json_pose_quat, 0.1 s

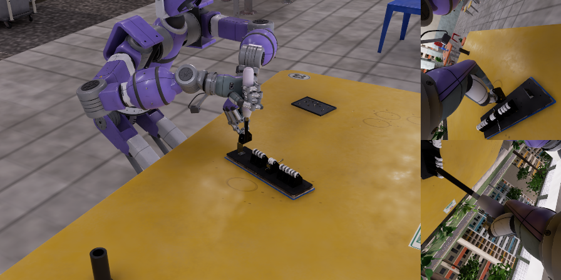R 654 -356 296, 91 -42 -6, 42 91 -6, 0, tips 35 65 102, 20 40 65, 5 40 64, -10 38 58. L 530 -232 134, 36 -2 -93, 33 94 11, 6, tips 15 -32 124, 15 -60 126, 6 -45 63, -10 -43 55. Base. Camera 1275 -1522 905, -49 73 -48, 84 54 -3
{"right": {"position": [0.654, -0.356, 0.296], "rotation": [0.665, 0.135, 0.715, -0.169], "gripper": 0.000, "thumb": [0.035, 0.065, 0.102], "index": [0.020, 0.040, 0.065], "middle": [0.005, 0.040, 0.064], "ring": [-0.010, 0.038, 0.058]}, "left": {"position": [0.530, -0.232, 0.134], "rotation": [0.181, 0.177, 0.967, 0.021], "gripper": 0.006, "thumb": [0.015, -0.032, 0.124], "index": [0.015, -0.060, 0.126], "middle": [0.006, -0.045, 0.063], "ring": [-0.010, -0.043, 0.055]}, "base": [0.000, 0.000, 0.000]}

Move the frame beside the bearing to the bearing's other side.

{"right": {"position": [0.654, -0.356, 0.297], "rotation": [0.663, 0.135, 0.716, -0.169], "thumb": [0.034, 0.065, 0.101], "index": [0.021, 0.047, 0.058], "middle": [0.005, 0.047, 0.059], "ring": [-0.010, 0.041, 0.056]}, "left": {"position": [0.536, -0.212, 0.116], "rotation": [0.183, 0.184, 0.965, 0.036], "gripper": 0.000, "thumb": [0.016, -0.041, 0.122], "index": [0.017, -0.051, 0.123], "ring": [-0.011, -0.043, 0.056]}}
